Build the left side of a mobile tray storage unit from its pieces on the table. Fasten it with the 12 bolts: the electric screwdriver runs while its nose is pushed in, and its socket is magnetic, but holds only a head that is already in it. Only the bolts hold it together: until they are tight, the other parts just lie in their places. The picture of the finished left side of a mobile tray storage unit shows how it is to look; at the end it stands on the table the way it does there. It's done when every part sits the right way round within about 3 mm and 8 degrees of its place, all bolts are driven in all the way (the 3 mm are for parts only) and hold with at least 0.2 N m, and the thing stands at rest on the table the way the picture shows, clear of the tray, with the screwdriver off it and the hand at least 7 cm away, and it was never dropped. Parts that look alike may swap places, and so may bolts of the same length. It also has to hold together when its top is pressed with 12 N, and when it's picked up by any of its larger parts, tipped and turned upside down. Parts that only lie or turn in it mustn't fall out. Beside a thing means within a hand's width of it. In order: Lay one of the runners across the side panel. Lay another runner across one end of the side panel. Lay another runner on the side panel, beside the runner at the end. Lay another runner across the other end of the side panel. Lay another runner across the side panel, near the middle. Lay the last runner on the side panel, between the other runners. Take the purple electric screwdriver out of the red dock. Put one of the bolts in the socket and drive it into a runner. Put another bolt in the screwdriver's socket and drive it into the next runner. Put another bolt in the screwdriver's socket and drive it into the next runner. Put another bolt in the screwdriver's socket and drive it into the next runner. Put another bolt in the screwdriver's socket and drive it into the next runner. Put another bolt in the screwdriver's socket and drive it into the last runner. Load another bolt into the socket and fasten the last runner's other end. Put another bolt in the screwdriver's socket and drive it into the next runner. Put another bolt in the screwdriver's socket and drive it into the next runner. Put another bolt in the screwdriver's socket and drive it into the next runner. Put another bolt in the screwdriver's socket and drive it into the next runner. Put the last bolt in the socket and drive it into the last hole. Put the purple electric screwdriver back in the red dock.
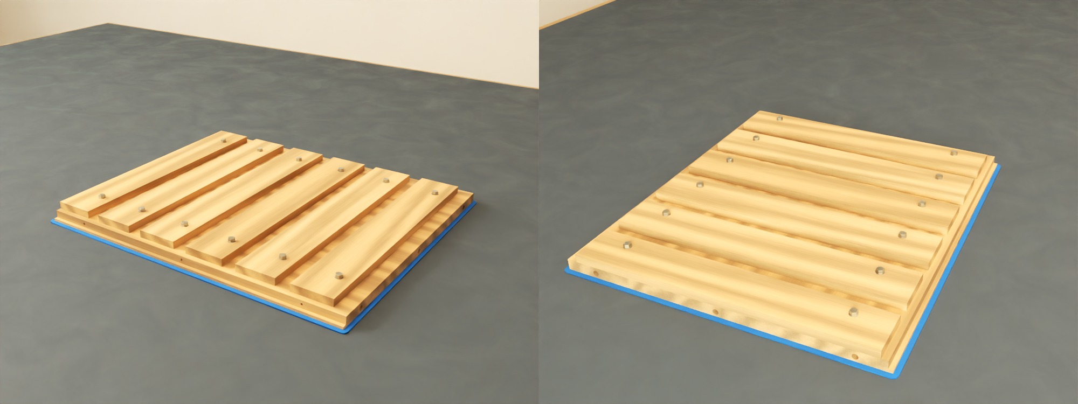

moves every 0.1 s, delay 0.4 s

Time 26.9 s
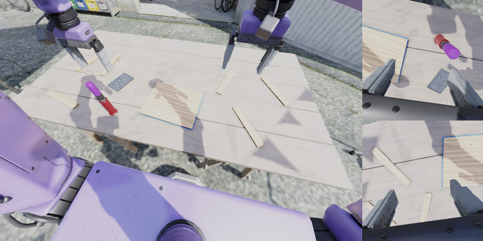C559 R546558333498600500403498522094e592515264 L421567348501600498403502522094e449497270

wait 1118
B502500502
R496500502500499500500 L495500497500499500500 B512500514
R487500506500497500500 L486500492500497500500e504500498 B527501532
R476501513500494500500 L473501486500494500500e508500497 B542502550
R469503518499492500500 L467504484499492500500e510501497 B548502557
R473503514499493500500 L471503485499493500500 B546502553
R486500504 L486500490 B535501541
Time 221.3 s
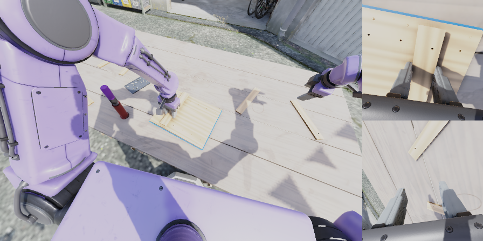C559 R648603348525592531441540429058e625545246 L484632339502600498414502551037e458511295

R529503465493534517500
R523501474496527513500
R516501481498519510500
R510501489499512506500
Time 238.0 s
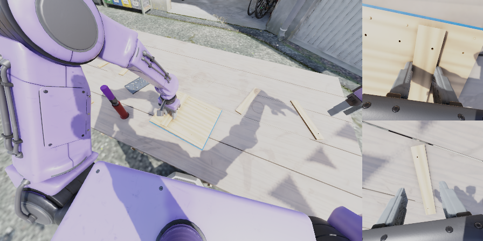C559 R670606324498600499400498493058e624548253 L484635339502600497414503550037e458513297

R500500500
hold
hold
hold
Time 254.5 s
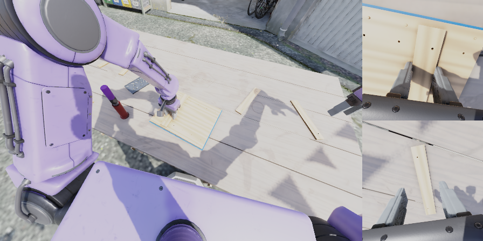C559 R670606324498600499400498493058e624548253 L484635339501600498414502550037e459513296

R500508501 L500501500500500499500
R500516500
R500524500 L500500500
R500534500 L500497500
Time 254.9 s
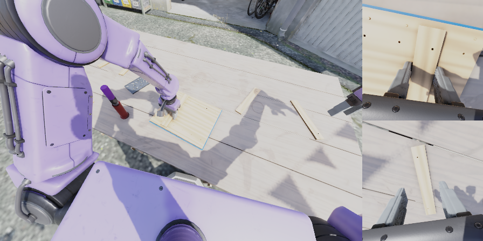C559 R670606324498600499400498493058e624548253 L484635339501600498414502550041e459513296

R501542500 L500494500
R501546500 L500488500
R500547500 L500481500
R500541500 L500469500
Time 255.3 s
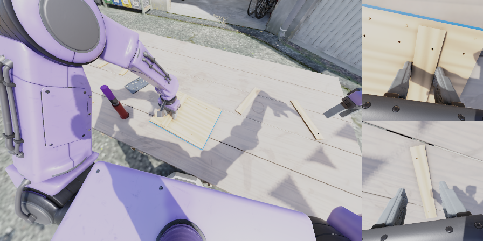C559 R670613324498600499400498493058e625551253 L484635339502600498414503550041e459513296

R500534499 L500457500
R500525499 L500450499
R499519500 L500449499
R499513500 L500459500
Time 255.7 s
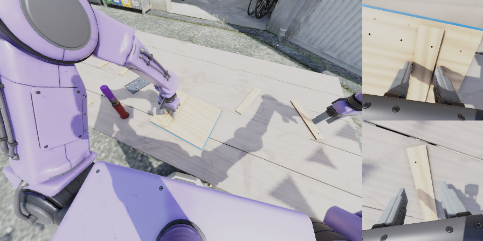C559 R670629323498600499400498493058e625557254 L484629339502600498414503550041e457510293

R499508501 L500471501
R500505500 L500485500
R500502500
hold
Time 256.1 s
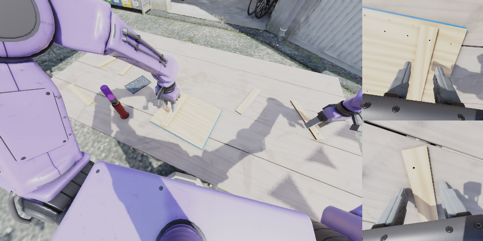C559 R670636324498600499400498494058e625560255 L484613339502600498414503550041e452503285

hold
R500499500500500500460
R500500500500500500460
R500500500500500500460
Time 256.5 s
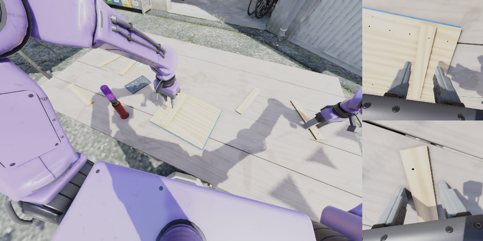C559 R670637323498600499400498493058e625561255 L484609339502600498414503550041e450502283

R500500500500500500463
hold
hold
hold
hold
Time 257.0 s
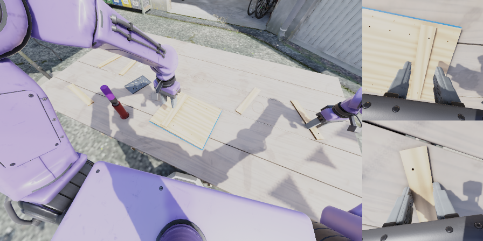C559 R670637323498600499400498493037e625561255 L484609339502600498414503550041e451502283

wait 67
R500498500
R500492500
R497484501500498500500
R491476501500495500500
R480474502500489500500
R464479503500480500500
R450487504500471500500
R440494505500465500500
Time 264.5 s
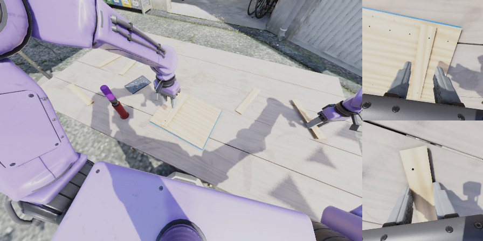C559 R669633324498600499400498491037e625558254 L484609339502600498414503550041e450502283

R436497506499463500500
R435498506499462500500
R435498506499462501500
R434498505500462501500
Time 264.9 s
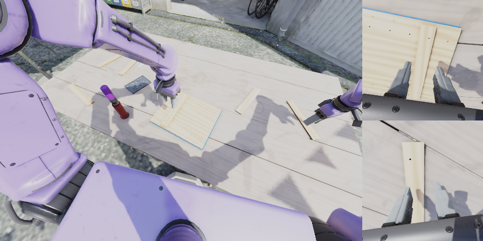C559 R655628325499600499407499464021e627553248 L484609339502600498414503550041e451502283

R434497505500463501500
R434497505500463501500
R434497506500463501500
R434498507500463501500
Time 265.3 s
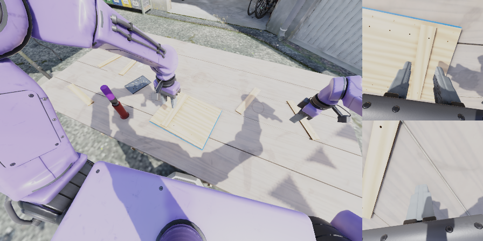C559 R634627328500600498430499428000e627551246 L484609339502600498414503550041e451502283

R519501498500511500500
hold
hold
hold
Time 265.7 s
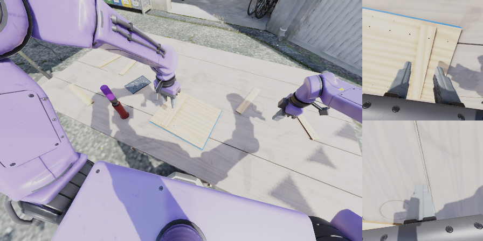C559 R611626330500600498467499406000e625548249 L484609339502600498414503550041e451502283

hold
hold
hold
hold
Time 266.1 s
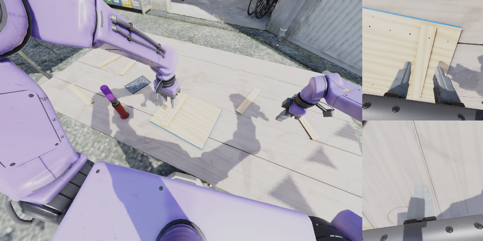C559 R621627329500600498449498414000e626549247 L484609339502600498414502550041e450502283

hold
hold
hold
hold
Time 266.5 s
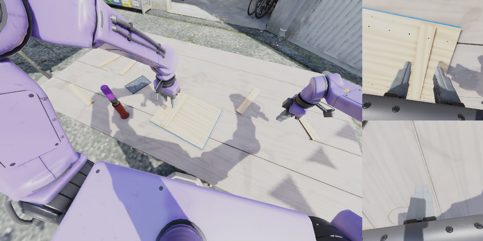C559 R622627329500600498448499414000e626549247 L484609339502600498414503550041e450502283

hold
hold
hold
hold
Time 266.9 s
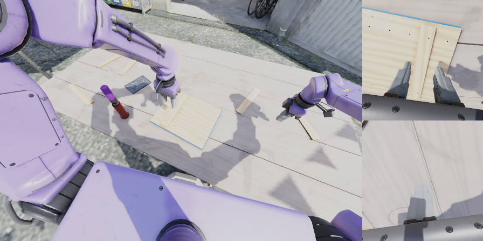C559 R622626329500600498448499414000e627549247 L484609339502600498414503550041e451502283

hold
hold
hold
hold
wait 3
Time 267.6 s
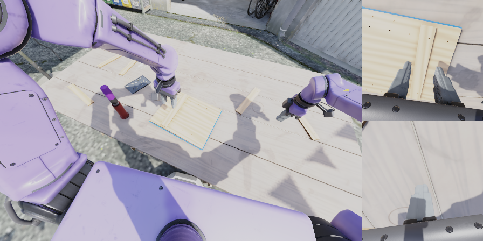C559 R622627329500600498448499414000e626549247 L484609339502600498414503550041e451502283

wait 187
R503498500500502500500
R507497500500505500500
R516492499500510500500
R525488498500516500540
R536482496500523500540
R545478495500529500540
R551475494500534500522
R554474494500536500500
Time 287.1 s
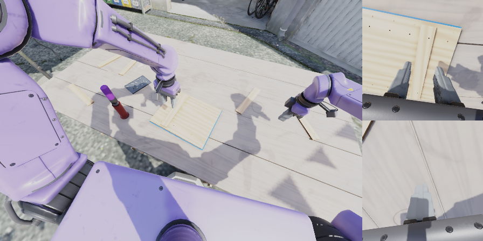C559 R626624328500600498441499420005e627549246 L484609339502600498414503550041e451502283

R555474494499536500500
R554474495499535500500
R549477496499532500500
R543481496500527499500
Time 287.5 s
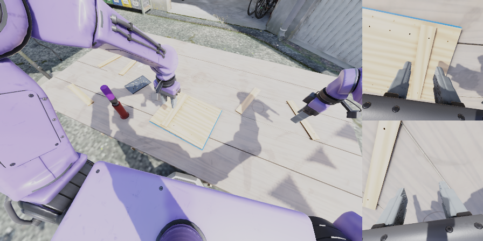C559 R642617326499600499416498446058e627548244 L484609339502600498414503550041e451502283

R532486497500520499500
R522491498500514499500
R511494499
hold
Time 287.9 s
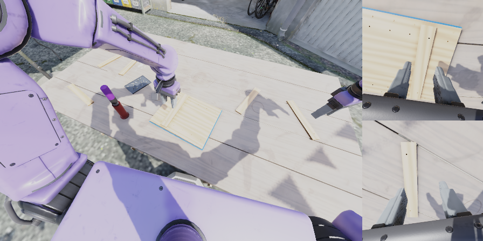C559 R659609324498600499402497481058e626547248 L484609339502600498414503550041e451502283

R501499500
hold
R500500500500500500500
R500500500
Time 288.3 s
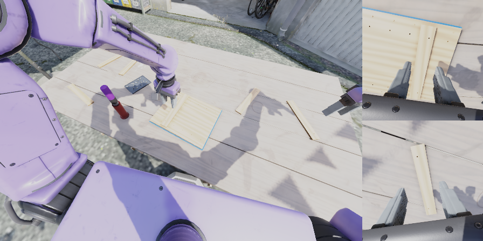C559 R665606324498600499400498494058e625547250 L484609339502600498414503550041e451502283

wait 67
R500501500
R500504500
R500510500
R499519499
R499529499
R499538499
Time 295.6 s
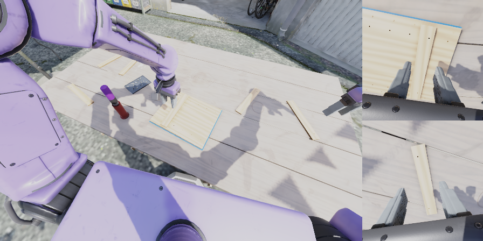C559 R665607324498600499400498494058e625547250 L484609339502600498414503550041e451502283

R499544500
R499547500501499500500
R500544500
R500539499
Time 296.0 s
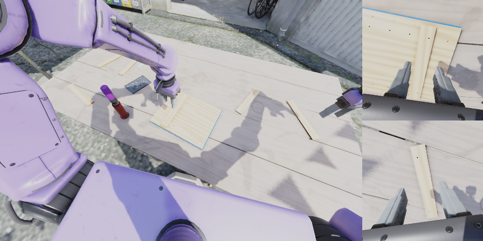C559 R665613324498600499400498494058e626550250 L484609339502600498414503550041e451502283

R500531499
R499523500
R500516500
R500510500
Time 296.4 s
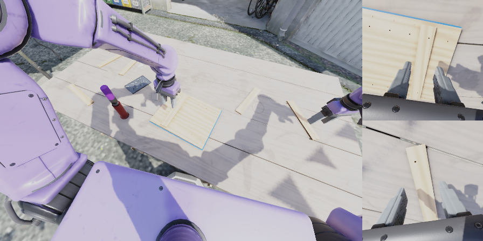C559 R665628323498600499400498493058e627556251 L484609339502600498414503550041e451502282

R500507499
hold
hold
hold
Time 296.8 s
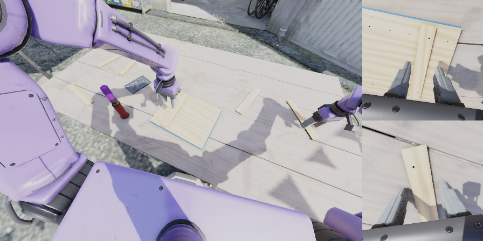C559 R665636323498600499400498493058e627559252 L484609339502600498414503550041e451502283

R500500500500500500460
R500500500500500500460
R500500500500500500460
R500499500500500500490
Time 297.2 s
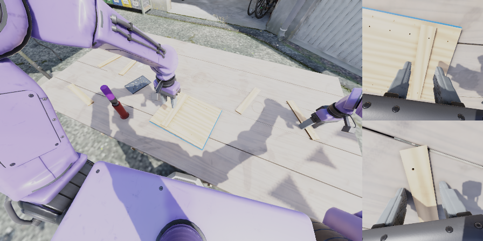C559 R665638323498600499400498493058e627559252 L484609339502600498414503550041e451502283

R500499500500500500490
R500499500500500500490
hold
hold
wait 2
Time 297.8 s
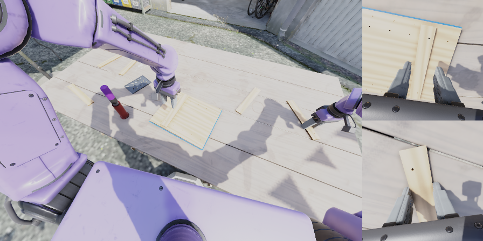C559 R665638323498600499400498493037e627559252 L484609339502600498414503550041e451502283

hold
hold
hold
R500500500
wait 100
R500498500
R499493500
R498486500
R492478500500496500500
R483473501500490500500
R465478503500479500500
R449486504500470500500
